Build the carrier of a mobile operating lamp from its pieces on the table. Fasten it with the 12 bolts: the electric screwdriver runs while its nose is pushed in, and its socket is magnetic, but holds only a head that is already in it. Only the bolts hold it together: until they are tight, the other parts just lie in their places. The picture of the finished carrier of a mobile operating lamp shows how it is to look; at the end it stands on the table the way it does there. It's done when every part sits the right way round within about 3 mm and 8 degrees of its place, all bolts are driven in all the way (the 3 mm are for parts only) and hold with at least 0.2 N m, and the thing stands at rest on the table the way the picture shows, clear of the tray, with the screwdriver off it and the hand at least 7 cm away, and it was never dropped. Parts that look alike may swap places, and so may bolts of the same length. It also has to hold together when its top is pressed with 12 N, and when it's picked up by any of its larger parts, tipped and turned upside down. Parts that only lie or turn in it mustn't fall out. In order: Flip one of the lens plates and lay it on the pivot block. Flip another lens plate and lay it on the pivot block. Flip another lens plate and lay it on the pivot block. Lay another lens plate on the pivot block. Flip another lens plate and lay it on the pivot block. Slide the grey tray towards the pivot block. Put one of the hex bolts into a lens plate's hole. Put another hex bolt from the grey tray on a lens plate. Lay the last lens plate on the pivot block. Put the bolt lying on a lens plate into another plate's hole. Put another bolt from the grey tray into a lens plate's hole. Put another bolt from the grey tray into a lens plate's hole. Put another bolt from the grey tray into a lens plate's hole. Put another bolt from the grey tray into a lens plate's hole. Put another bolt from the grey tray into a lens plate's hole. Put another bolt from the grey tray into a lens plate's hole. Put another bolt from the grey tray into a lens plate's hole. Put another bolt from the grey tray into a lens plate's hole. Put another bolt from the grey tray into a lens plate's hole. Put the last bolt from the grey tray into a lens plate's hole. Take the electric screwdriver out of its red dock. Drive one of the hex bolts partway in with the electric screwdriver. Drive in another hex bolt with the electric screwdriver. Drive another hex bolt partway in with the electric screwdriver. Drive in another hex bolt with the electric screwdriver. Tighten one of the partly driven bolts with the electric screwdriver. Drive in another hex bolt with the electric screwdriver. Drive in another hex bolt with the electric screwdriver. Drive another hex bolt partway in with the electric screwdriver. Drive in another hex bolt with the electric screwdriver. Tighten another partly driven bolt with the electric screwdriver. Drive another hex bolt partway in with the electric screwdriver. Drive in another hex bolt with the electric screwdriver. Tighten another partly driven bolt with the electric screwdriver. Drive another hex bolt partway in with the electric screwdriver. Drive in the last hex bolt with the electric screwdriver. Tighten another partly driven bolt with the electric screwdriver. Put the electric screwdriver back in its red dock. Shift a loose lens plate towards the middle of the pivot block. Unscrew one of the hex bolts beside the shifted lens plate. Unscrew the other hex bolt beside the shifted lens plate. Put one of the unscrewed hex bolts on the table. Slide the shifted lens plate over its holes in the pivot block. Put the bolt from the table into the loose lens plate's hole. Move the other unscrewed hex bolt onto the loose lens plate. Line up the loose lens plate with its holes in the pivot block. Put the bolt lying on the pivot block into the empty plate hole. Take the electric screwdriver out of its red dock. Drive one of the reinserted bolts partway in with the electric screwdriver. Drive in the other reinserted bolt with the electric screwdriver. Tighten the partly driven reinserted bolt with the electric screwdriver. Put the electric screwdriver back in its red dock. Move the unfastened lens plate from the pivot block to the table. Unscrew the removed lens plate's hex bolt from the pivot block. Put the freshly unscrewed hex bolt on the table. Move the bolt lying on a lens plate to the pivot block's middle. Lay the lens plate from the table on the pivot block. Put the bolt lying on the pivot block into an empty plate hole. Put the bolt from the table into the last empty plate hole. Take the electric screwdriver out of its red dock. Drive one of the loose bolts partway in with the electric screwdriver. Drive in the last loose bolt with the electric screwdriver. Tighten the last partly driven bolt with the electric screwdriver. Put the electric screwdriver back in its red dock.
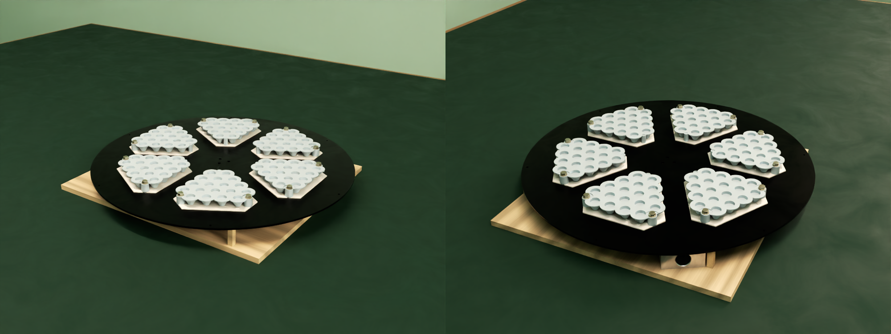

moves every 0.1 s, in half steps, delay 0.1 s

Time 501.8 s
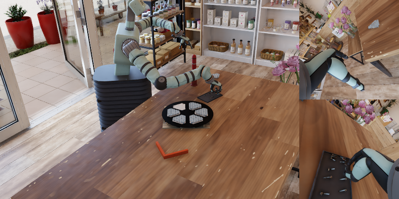C529 R595748705498600499599502510000t515534590i516545591m506537556e504710679 L565717853499600502401499516061t513511603i513411604m505463562e492673914

R499490501486488500500
R497490503486488500500
R499490501484488501500
R499490501486488500500
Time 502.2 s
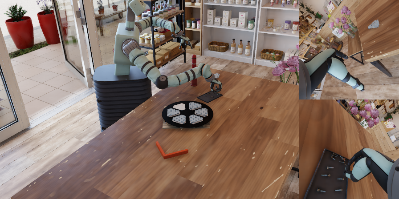C529 R595747705498599488598504518000t515534590i516545591m506537556e506709679 L565717853499600502401499516061t513511603i513411604m505463562e492673914

R500490503487488498500
R499490501486488497500
R497490500486490497500
R497492500486490497500i500499500
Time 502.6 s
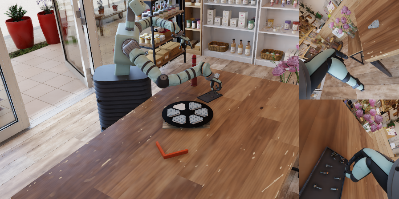C529 R595746705501597477596505527000t515534590i516545591m506537556e506708679 L565717853499600502401499516061t513511603i513411604m505463562e492673914

R499492501487488496500m500500501
R497492503487488496500
R497492503486488497500i500498499
R499492501486488497500
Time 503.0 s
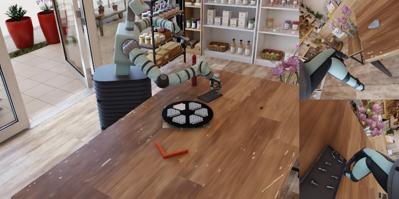C529 R595745705507594467594506535000t515534590i516545591m506537557e506707679 L565717853499600502401499516061t513511603i513411604m505463562e492673914

R499490501487488496500
R497490500486488494500
R496492501486488494500
R496492501487488496500
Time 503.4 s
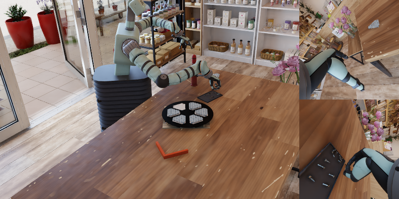C529 R595743705513590458590506543000t515534590i516545591m506537557e505707678 L565717853499600502401499516061t513511603i513411604m505463562e492673914

R497492500486490497500
R499492501486490497500
R497492503487488496500
R496492501487488496500
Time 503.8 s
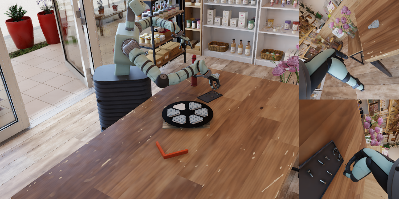C529 R595742705520584450586509549000t515534590i516545591m506537557e505706677 L565717854499600502401499516061t513511603i513411604m505463562e492673914

R497492500486488494500
R499492499487488493500
R497490500489488491500
R497490500489488491500
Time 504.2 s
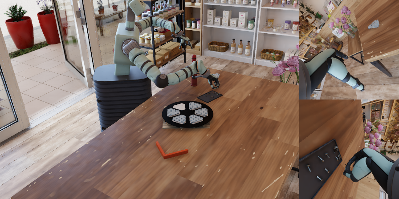C529 R595741704529578444582510556000t515534590i516545591m506537557e504706676 L565717853499600502401499516061t513511603i513411604m505463562e492673914

R497492500489488491500
R497492500489488491500
R499490501489490491500
R499490501489490491500
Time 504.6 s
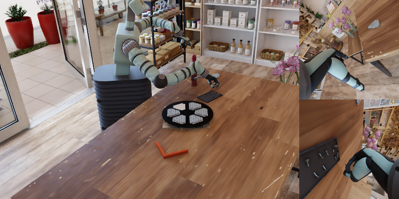C529 R595740704539570441577510563000t515534590i516545591m506537557e502705674 L565717853499600502401499516061t513511603i513411604m505463562e492673914

R499490501489488491500
R499492499487488493500
R497494500487488493500
R499492501489488491500
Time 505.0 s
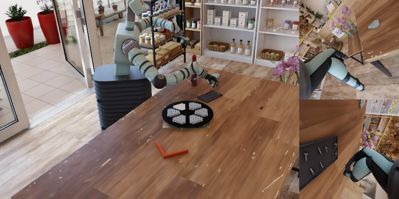C529 R596738704549562439572512569000t515534590i516545591m506537557e500705672 L565717853499600502401499516061t513511603i513411604m505463562e492673914

R497492500489488491500
R497492500489488491500
R497490503489490491500
R499486507490490493500
